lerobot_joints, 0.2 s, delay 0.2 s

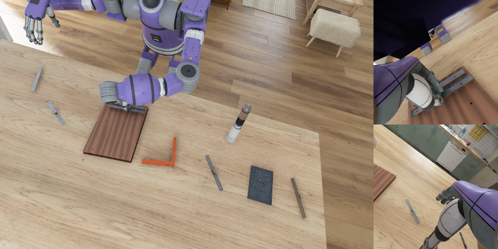R joints 103 67 -18 127 -97 113 -135, 421 -293 303, 0 0 -100, 100 0 0, 96, tips 15 -12 123, 21 106 124, 4 106 125, -13 107 122. L joints 114 16 -85 76 114 -103 -109, 458 19 53, 0 0 -100, 99 13 0, 5, tips 16 -35 124, 24 -55 126, 6 -55 125, -10 -41 61. Torso joints 301. Base. Camera 1074 359 902, -59 -6 -81, -27 95 13
{"right_j1.pos": 102.8, "right_j2.pos": 67.4, "right_j3.pos": -18.3, "right_j4.pos": 127.2, "right_j5.pos": -97.1, "right_j6.pos": 113.2, "right_j7.pos": -134.6, "right_grip.pos": 100, "right_thumb_x.pos": 14.9, "right_thumb_y.pos": -11.9, "right_thumb_z.pos": 123.1, "right_index_x.pos": 21.1, "right_index_y.pos": 105.6, "right_index_z.pos": 124.2, "right_middle_x.pos": 3.9, "right_middle_y.pos": 106.2, "right_middle_z.pos": 125.3, "right_ring_x.pos": -12.6, "right_ring_y.pos": 106.7, "right_ring_z.pos": 121.6, "left_j1.pos": 114.2, "left_j2.pos": 15.8, "left_j3.pos": -84.9, "left_j4.pos": 75.5, "left_j5.pos": 114.3, "left_j6.pos": -103.4, "left_j7.pos": -109.3, "left_grip.pos": 5, "left_thumb_x.pos": 15.6, "left_thumb_y.pos": -34.8, "left_thumb_z.pos": 124.0, "left_index_x.pos": 24.2, "left_index_y.pos": -54.6, "left_index_z.pos": 125.5, "left_middle_x.pos": 6.2, "left_middle_y.pos": -54.8, "left_middle_z.pos": 125.5, "left_ring_x.pos": -9.8, "left_ring_y.pos": -41.3, "left_ring_z.pos": 61.5, "t1.pos": 300.6, "forward.pos": 0.0, "left.pos": 0.0, "turn_left.pos": 0.0}

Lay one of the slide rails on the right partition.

{"right_j1.pos": 102.8, "right_j2.pos": 67.4, "right_j3.pos": -18.3, "right_j4.pos": 127.2, "right_j5.pos": -97.1, "right_j6.pos": 113.2, "right_j7.pos": -134.6, "right_grip.pos": 100, "right_thumb_x.pos": 14.9, "right_thumb_y.pos": -11.9, "right_thumb_z.pos": 123.1, "right_index_x.pos": 21.1, "right_index_y.pos": 105.6, "right_index_z.pos": 124.3, "right_middle_x.pos": 3.9, "right_middle_y.pos": 106.2, "right_middle_z.pos": 125.3, "right_ring_x.pos": -12.6, "right_ring_y.pos": 106.7, "right_ring_z.pos": 121.6, "left_j1.pos": 113.6, "left_j2.pos": 14.9, "left_j3.pos": -85.2, "left_j4.pos": 74.0, "left_j5.pos": 113.6, "left_j6.pos": -103.2, "left_j7.pos": -110.1, "left_grip.pos": 0, "left_thumb_x.pos": 16.1, "left_thumb_y.pos": -37.6, "left_thumb_z.pos": 122.8, "left_index_x.pos": 23.8, "left_index_y.pos": -52.9, "left_index_z.pos": 125.0, "left_middle_x.pos": 6.1, "left_middle_y.pos": -53.4, "left_middle_z.pos": 124.8, "left_ring_x.pos": -9.8, "left_ring_y.pos": -41.3, "left_ring_z.pos": 61.4, "t1.pos": 300.6, "forward.pos": 0.0, "left.pos": 0.0, "turn_left.pos": 0.0}
